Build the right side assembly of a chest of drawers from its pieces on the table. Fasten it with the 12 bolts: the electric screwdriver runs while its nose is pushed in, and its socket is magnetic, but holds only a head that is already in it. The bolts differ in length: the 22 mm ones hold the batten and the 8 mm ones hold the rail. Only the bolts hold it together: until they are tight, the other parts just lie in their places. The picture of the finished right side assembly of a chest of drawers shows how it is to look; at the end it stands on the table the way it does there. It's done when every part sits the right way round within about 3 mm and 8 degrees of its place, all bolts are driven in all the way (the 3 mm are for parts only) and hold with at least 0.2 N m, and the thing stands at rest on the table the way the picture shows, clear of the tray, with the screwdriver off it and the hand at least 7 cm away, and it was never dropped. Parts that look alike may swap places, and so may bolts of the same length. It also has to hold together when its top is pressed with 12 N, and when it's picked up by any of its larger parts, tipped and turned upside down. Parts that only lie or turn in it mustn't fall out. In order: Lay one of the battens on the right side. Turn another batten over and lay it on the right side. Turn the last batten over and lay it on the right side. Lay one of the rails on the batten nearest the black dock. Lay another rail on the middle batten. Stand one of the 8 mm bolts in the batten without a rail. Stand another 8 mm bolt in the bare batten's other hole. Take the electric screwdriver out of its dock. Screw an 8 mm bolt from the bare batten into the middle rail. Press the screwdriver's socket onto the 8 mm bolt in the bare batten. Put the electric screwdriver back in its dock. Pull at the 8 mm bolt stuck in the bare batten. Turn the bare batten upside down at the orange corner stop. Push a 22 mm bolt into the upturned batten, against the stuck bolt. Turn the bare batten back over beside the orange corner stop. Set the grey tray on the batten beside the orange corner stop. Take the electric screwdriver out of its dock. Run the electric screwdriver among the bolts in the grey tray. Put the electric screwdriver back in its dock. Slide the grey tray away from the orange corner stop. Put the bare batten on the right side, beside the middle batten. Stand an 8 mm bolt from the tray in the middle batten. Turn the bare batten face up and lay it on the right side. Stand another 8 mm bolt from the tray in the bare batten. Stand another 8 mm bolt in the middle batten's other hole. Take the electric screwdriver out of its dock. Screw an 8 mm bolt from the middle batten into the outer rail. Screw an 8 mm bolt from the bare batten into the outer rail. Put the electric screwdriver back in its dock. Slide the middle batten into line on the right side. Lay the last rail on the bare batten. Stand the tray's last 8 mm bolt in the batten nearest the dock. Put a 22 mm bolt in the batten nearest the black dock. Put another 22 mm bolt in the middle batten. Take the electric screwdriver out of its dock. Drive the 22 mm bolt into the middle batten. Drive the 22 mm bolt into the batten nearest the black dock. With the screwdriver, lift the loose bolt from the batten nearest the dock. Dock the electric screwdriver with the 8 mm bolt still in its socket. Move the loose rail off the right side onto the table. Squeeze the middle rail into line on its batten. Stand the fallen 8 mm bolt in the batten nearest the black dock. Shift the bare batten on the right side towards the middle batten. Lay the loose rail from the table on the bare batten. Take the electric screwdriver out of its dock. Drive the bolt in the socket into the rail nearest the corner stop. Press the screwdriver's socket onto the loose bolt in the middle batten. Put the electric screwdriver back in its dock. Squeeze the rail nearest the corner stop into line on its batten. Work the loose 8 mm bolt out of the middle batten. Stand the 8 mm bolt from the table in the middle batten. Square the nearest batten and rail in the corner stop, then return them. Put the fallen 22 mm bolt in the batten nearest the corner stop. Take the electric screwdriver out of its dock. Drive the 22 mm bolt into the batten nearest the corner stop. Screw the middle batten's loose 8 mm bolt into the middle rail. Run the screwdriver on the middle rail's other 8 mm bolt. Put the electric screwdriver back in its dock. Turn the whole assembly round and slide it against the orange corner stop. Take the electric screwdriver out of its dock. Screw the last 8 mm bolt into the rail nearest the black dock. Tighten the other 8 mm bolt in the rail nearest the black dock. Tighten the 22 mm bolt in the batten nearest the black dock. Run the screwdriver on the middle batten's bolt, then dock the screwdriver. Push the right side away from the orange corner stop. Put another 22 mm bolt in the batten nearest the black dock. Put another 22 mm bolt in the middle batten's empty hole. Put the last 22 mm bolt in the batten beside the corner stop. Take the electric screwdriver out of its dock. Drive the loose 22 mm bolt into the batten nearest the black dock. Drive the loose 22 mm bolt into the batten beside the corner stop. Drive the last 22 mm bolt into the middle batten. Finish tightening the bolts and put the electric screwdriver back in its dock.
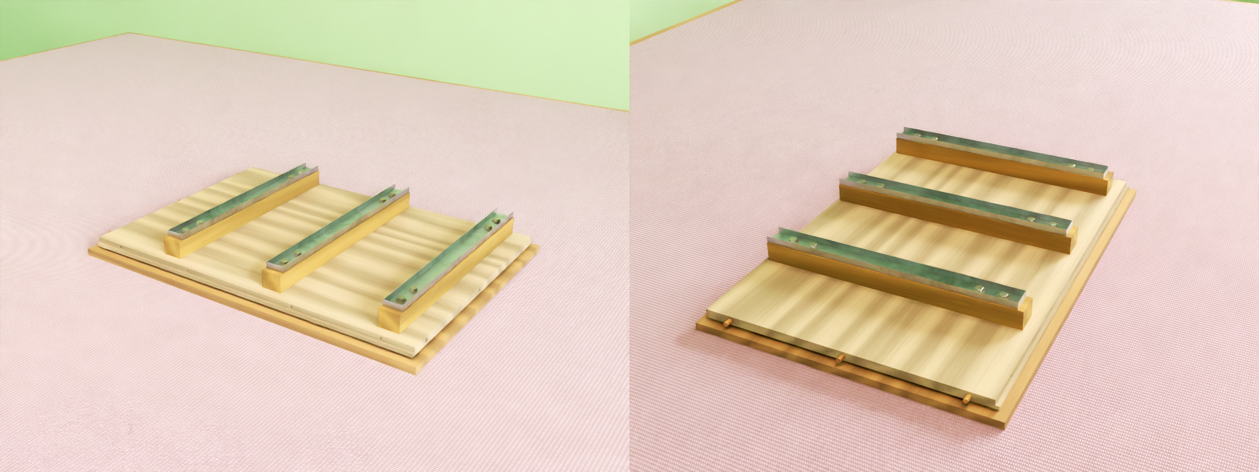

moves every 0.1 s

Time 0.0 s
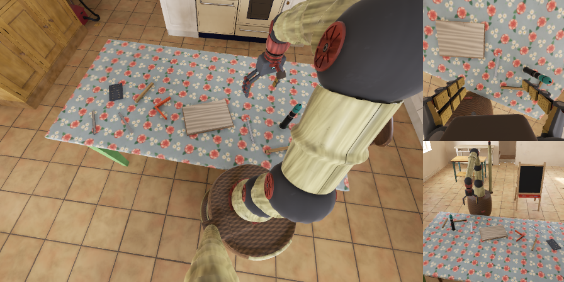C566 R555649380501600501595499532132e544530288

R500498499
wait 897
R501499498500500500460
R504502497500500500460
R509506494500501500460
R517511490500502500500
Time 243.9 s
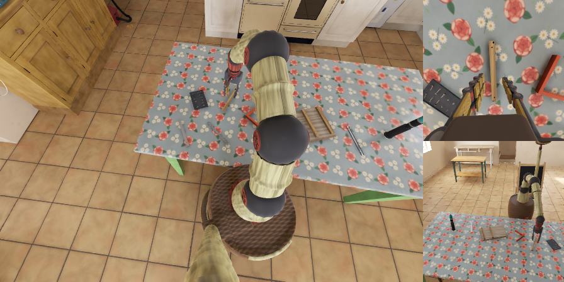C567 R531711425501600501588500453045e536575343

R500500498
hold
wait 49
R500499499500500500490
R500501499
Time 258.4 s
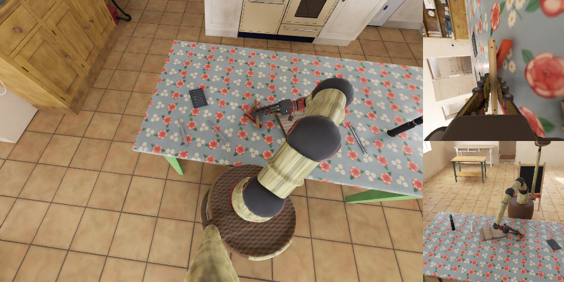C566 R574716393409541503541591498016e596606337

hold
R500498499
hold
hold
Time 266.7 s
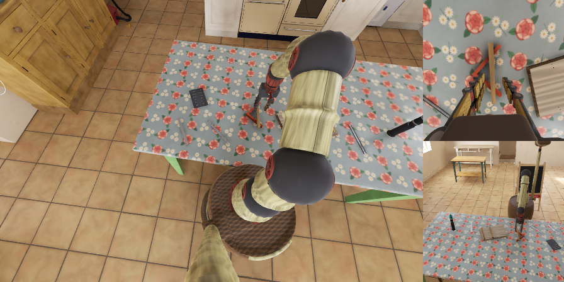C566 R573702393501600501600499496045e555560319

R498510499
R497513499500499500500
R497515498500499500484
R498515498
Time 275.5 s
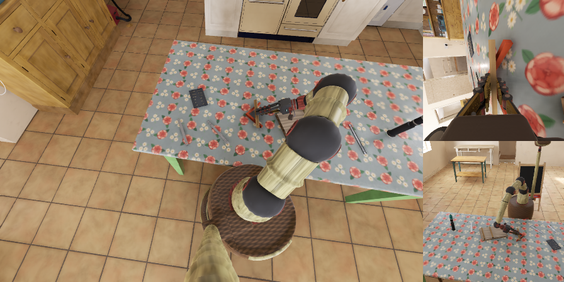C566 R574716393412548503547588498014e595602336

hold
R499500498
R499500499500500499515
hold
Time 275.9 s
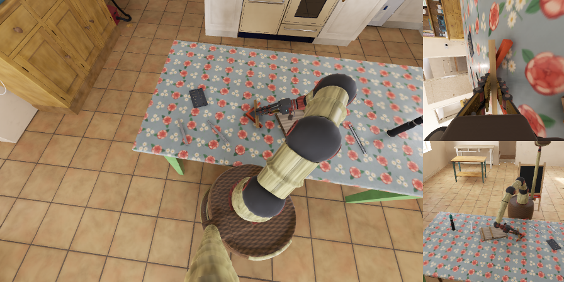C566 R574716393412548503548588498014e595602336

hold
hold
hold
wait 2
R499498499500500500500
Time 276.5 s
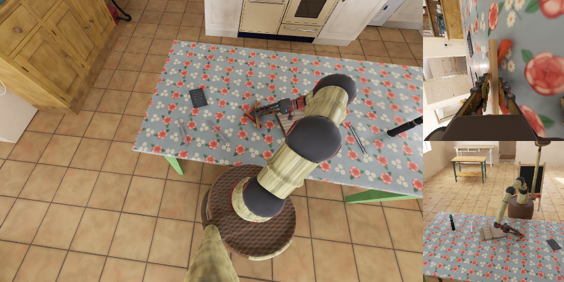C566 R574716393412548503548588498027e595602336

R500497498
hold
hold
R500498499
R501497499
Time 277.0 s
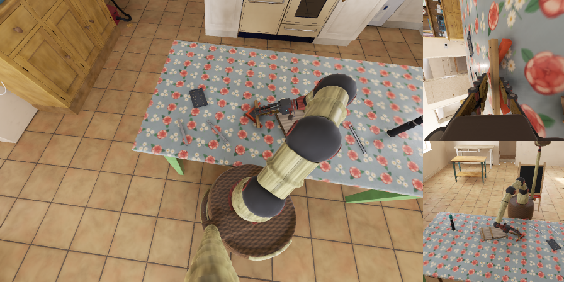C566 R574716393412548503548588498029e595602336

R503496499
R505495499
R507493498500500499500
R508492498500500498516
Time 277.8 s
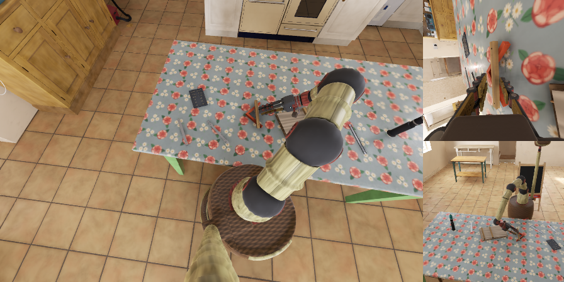C566 R578711393420560503560580497038e591592333

R496488499499499475500
R494488499499499472500
R493489499498500471500
R493489499498500472500
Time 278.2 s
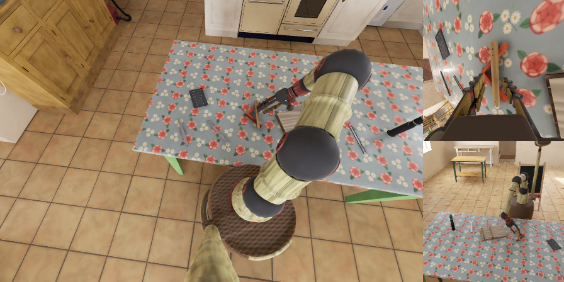C566 R577707393449586503586551496045e576573326

R493490499498500472500
R493490499499499472500
R493491500499499476500
R494493500499500480500
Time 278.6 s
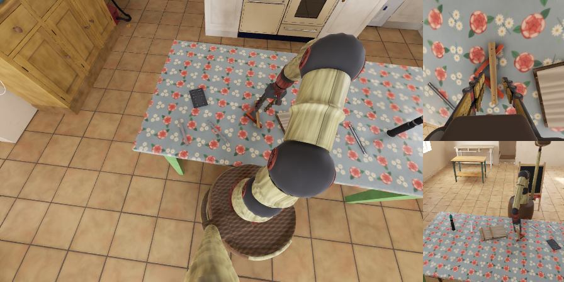C566 R574703393485599501599515496045e561562321

R497495500499500485500
R497496499500500490500
hold
hold
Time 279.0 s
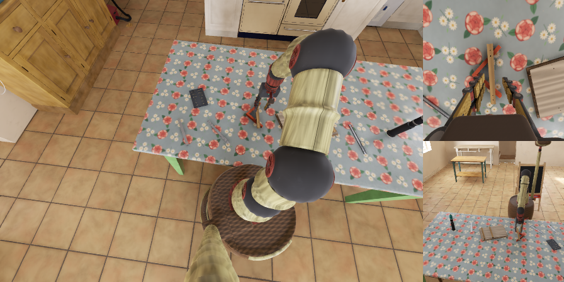C566 R573702394500600502600500496045e555559319

hold
hold
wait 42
R500498499500500500490
R499500498
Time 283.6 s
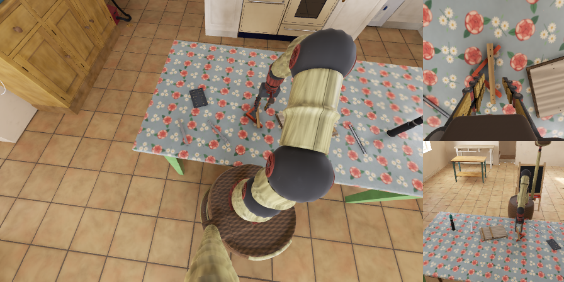C566 R573702393500600501600500496045e555559320

R498503498
R497508498
R497511498500499499500
R498514498500499499488
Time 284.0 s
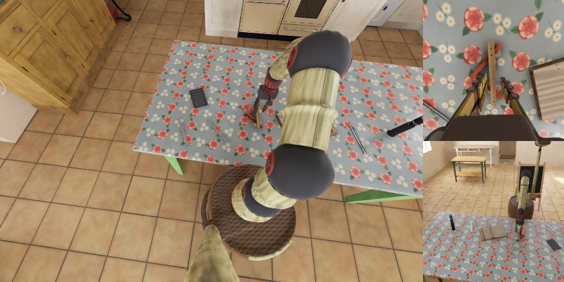C566 R572706393501600501600499497034e555561321

R498514499
R498512499
R498510498
R499508498
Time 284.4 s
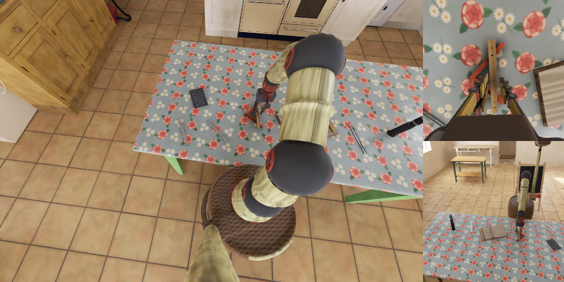C566 R572712393501600501600499497028e555564324

R499506499
R500504499
hold
hold
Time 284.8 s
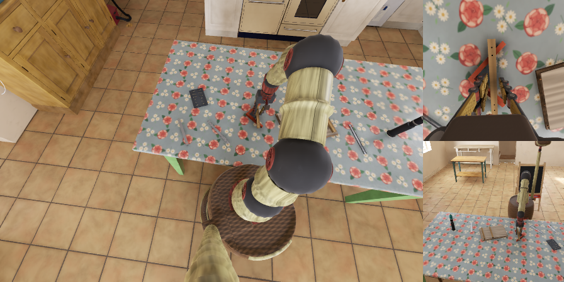C566 R572714393501600501600499497028e556566325

R499498499
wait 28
R500499498500500500472
hold
R499498499
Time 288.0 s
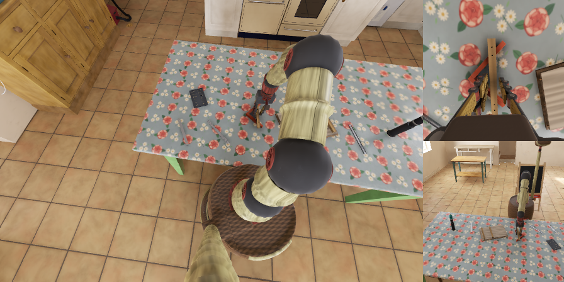C566 R572714393501600501600499497028e556566325

hold
hold
hold
hold
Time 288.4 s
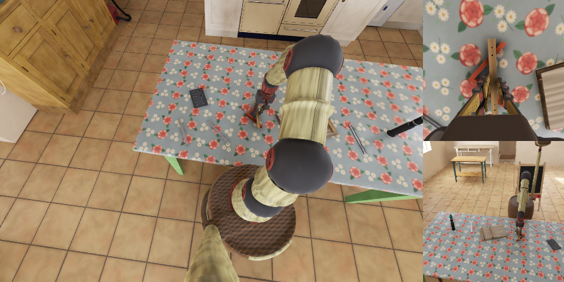C566 R572714393501600501600499497017e556566325

hold
hold
hold
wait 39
R500495499
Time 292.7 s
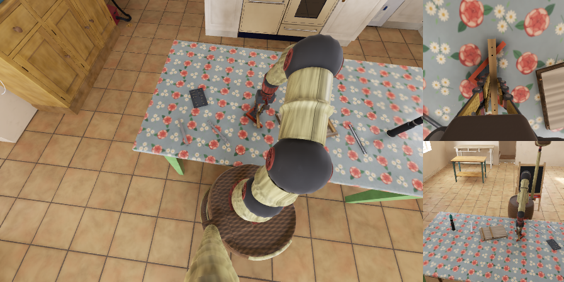C566 R572714393501600501600499497016e556566325

R500492499
R499485499
R500481499
R506478498500499500500
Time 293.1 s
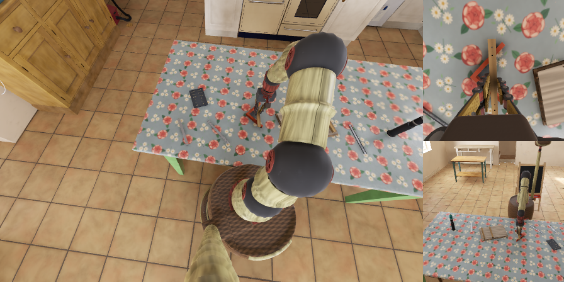C566 R572710393501600501600499497016e555563323

R513480495500498501500
R524484492500497501500
R534489489500496500500
R542495487500494499500
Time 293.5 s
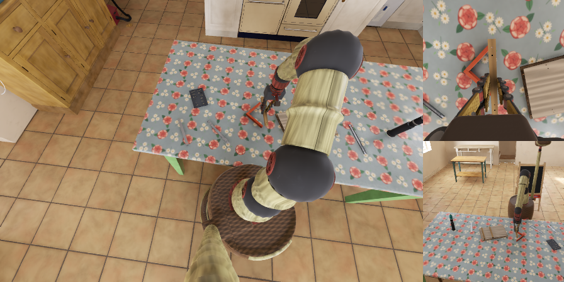C566 R582703390500600501600500501016e559559319

R546499485500493499500
R547500483499493499500
R548499482499494499500
R548498483500494499500
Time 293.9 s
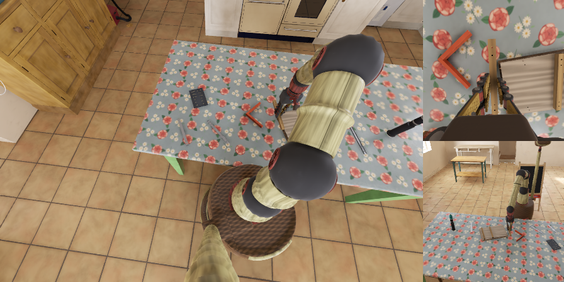C566 R602703384500600501599500511016e568560317

R547498484500493499500
R545500484500494499500
R542502484500495499500
R533507486500495499500
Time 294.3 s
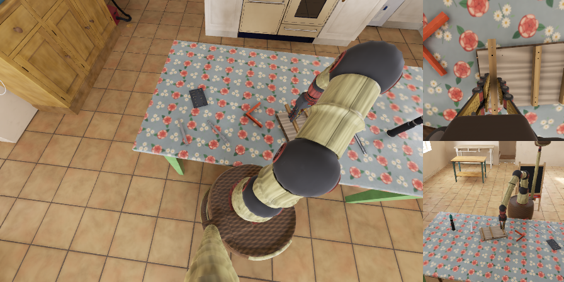C566 R621704378499600501598500520016e578562315

R524510490
R513513495500498498500
R505513498
R500510499
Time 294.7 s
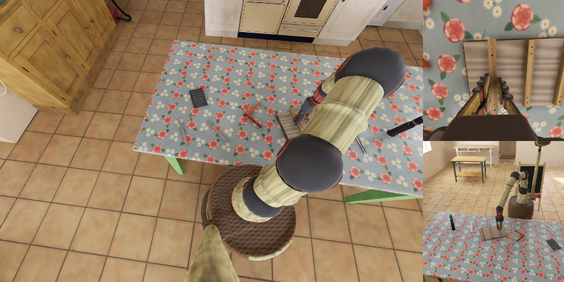C566 R628710375501600501597499523016e582566316

R499507499
R500503499
hold
R500498499
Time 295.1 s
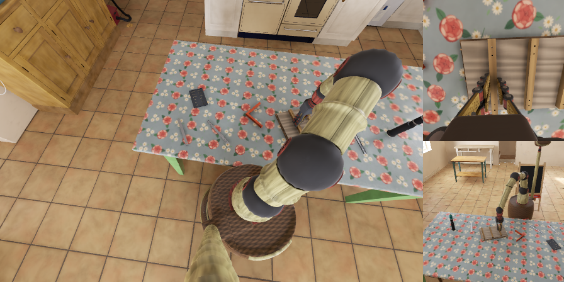C566 R628712375501600501597499523016e583567317

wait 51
R499499499
R499499498
R499500498500500501500
R499500499
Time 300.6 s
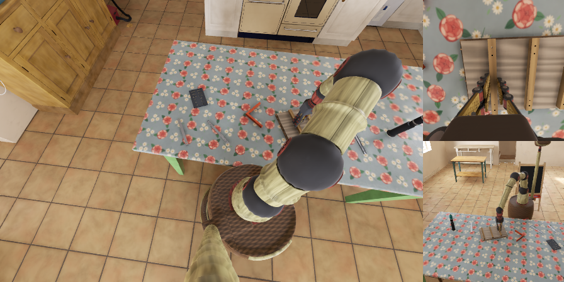C566 R628713375501600501597499523016e583568317

R499501499
hold
R499500498
hold
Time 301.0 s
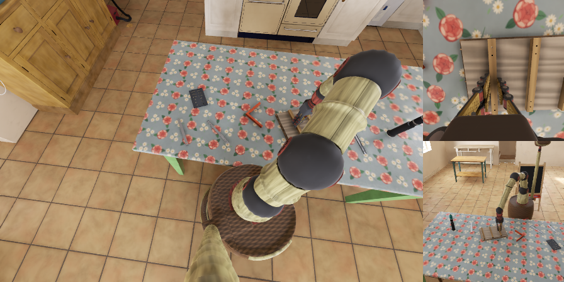C566 R628714375500600501597500523016e583568317

hold
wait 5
R499499499
R499500499
R500501499
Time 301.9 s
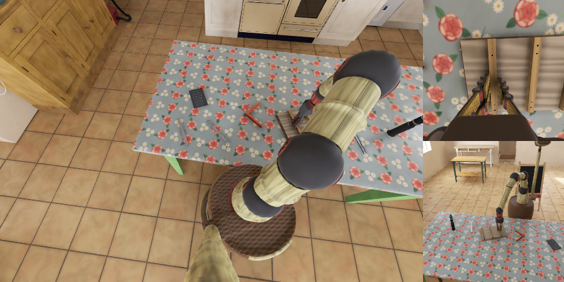C566 R628714375500600501597500523016e583568318

R500501499
R500501499
R500501499e501506500
hold
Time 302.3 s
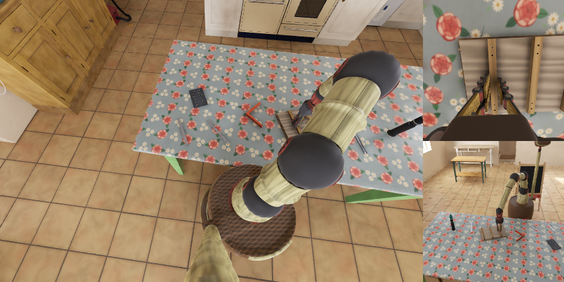C566 R628714375500600501597500523016e584568318

hold
R499499499
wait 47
R500499499500500500515
R500499499500500500514
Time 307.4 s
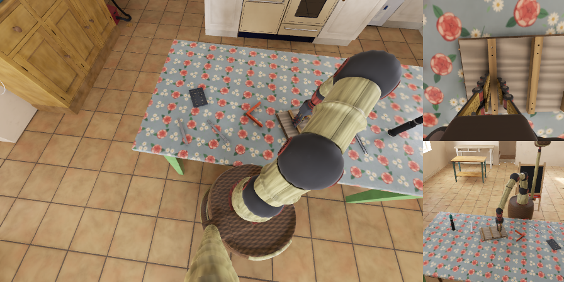C566 R628714375500600501597500523016e583569318

hold
hold
hold
hold
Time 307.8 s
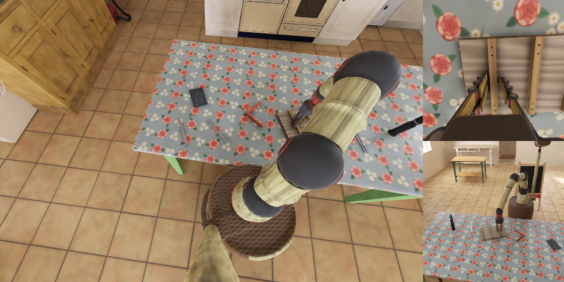C566 R628715375500600501597500523031e584569318

hold
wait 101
R499497499
R499494499
R499490499
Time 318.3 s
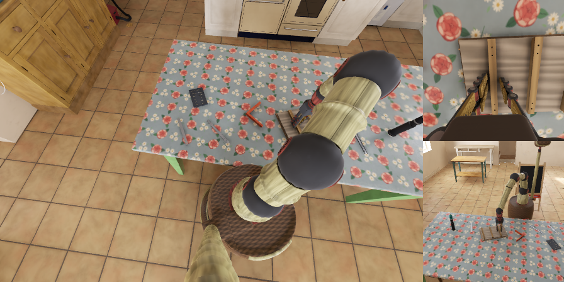C566 R628714375500600501597500523030e583568317

R499484499
R498479499
R495475499
R489476498500499501515
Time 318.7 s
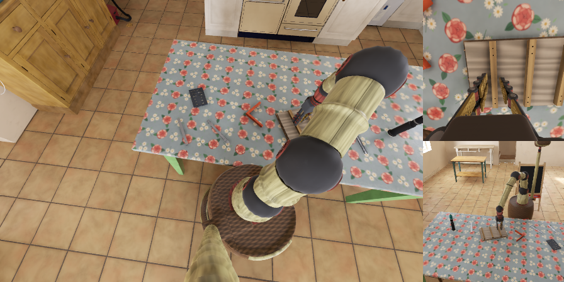C566 R627707375500600501597500523030e581564314

R481479497500497500500
R470485496500496500500
R460491497500496500500
R453496497499495500500
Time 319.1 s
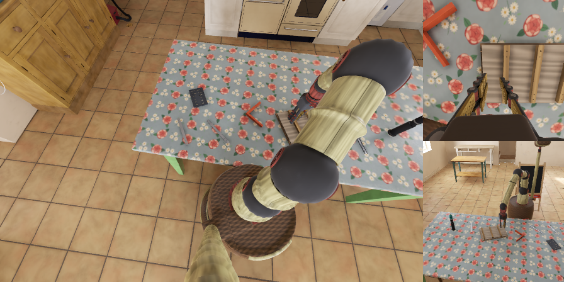C566 R615700374500600501596499528034e573558311

R449499496499494501500
R447500495500494501500
R447500494501495501500
R446499494500495501500
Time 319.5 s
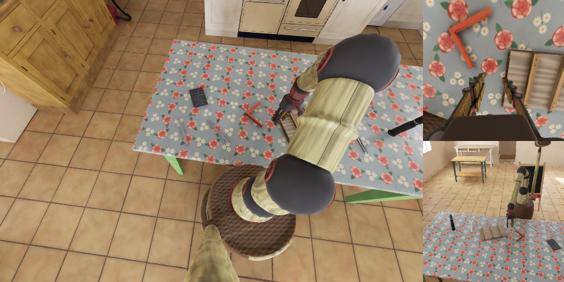C566 R593700372501600501593499536045e563554308

R447497494500494501500
R447498494500494501500
R446499493500494501500
R445499493500494501500
